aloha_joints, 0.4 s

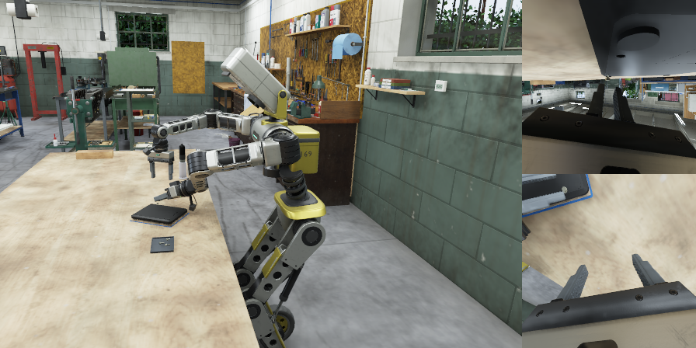R joints 92 54 -98 88 91 -84 -28, 490 -309 872, -1 -1 -100, 88 -48 0, 80. L joints 80 -8 -121 84 6 -64 -81, 500 -162 816, 83 -38 -41, 49 84 23, 17. Torso joints 356. Base. Camera 400 1490 1395, -20 -94 -28, -98 20 2
[1.396, -0.138, -2.113, 1.463, 0.097, -1.112, -1.421, 0.16, 1.605, 0.938, -1.715, 1.533, 1.590, -1.466, -0.483, 0.73, 0.356, 0.000, 0.000, 0.000]

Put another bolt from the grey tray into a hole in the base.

[1.478, -0.034, -1.974, 1.579, 0.484, -1.281, -1.530, 0.16, 1.605, 0.937, -1.715, 1.533, 1.590, -1.466, -0.483, 0.73, 0.356, 0.000, 0.000, 0.000]
